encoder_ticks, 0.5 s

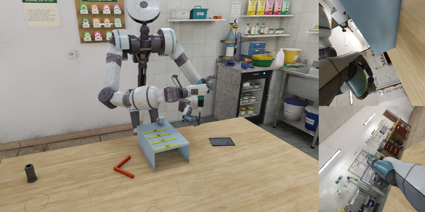R joints 63 19 -53 87 123 -38 20, 675 217 400, -54 84 4, 84 54 2, 0, tips 85 117 98, 32 52 86, 7 52 85. L joints 30 36 -45 110 -50 -36 5, 723 145 166, 90 41 -12, -43 89 -15, 0, tips 24 -47 133, 27 -69 135, 9 -54 91. Torso joints 530. Base. Camera 1755 -470 752, -88 30 -37, 33 94 -1
2765,2265,1449,3035,3452,1615,2276,0,85,117,98,32,52,86,7,52,85,2388,2460,1536,3301,1481,1637,2110,0,24,-47,133,27,-69,135,9,-54,91,530,0,0,2048

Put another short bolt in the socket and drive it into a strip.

2775,2270,1444,3043,3446,1618,2290,0,83,118,98,32,54,80,7,54,79,2388,2460,1536,3301,1481,1637,2110,0,24,-45,133,27,-72,135,9,-54,92,530,0,0,2048
